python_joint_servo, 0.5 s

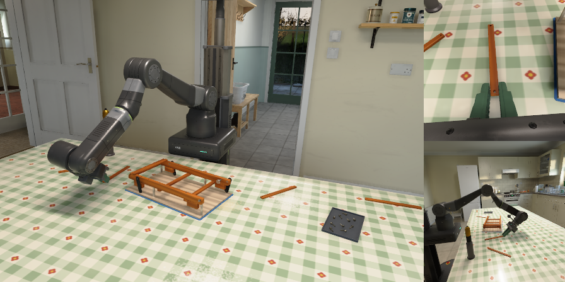R joints 8 77 44 -9 105 -10, 578 -167 24, -74 -5 -67, -7 100 0, 13. Torso joints 432. Base. Camera 1382 530 504, -89 -32 -31, -35 94 3
arm.servo_j([0.131, 1.345, 0.773, -0.159, 1.841, -0.180])
arm.gripper.move(0.013)
torso.move(0.432)
base.move(0.000, 0.000, 0.000)

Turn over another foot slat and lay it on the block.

arm.servo_j([0.150, 1.067, 1.009, -0.107, 1.551, -0.195])
arm.gripper.move(0.011)
